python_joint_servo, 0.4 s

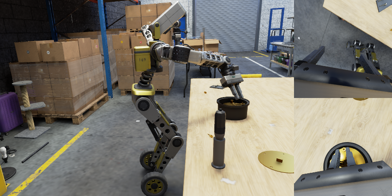R joints 109 81 -123 108 -129 82 -76, 416 -525 119, 21 -56 -80, -94 -34 -1, 19. L joints 29 121 -5 122 127 -96 25, 261 372 323, 0 0 -100, -1 -100 0, 110. Torso joints 353. Base. Camera -110 -1609 467, 4 96 -28, 100 -5 -6
right.servo_j([1.899, 1.418, -2.138, 1.884, -2.247, 1.434, -1.333])
right.gripper.move(0.019)
left.servo_j([0.498, 2.108, -0.085, 2.135, 2.219, -1.676, 0.431])
left.gripper.move(0.110)
torso.move(0.353)
base.move(0.000, 0.000, 0.000)

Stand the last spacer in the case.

right.servo_j([1.927, 1.427, -2.110, 1.895, -2.228, 1.476, -1.364])
left.servo_j([0.498, 2.108, -0.086, 2.135, 2.219, -1.676, 0.431])
